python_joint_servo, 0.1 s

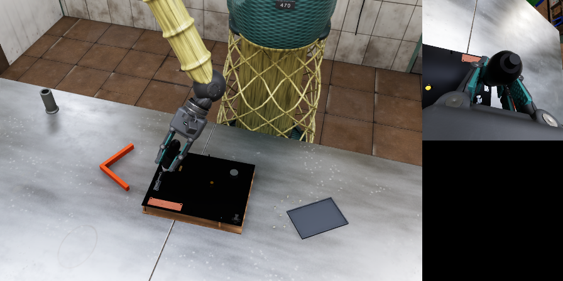R joints 128 22 19 123 54 58 -61, 716 -288 929, 53 -42 -74, -29 -90 31, 29. Torso joints 697. Base. Camera 1410 -81 1762, -68 -9 -73, -13 99 0
arm.servo_j([2.227, 0.390, 0.339, 2.143, 0.937, 1.009, -1.066])
arm.gripper.move(0.029)
torso.move(0.697)
base.move(0.000, 0.000, 0.000)

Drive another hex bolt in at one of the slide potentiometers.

arm.servo_j([2.234, 0.384, 0.341, 2.142, 0.955, 1.009, -1.078])
arm.gripper.move(0.000)
